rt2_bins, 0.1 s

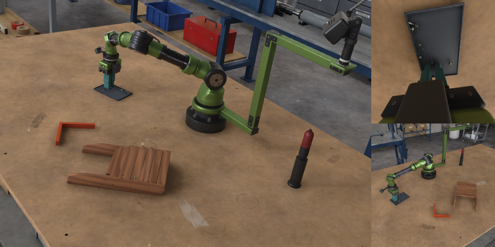R 192 -446 776, 1 -5 -100, 95 32 0, 14. Camera 1159 1131 1696, -59 -63 -51, -77 62 11

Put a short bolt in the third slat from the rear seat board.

0 128 128 128 128 128 128 255
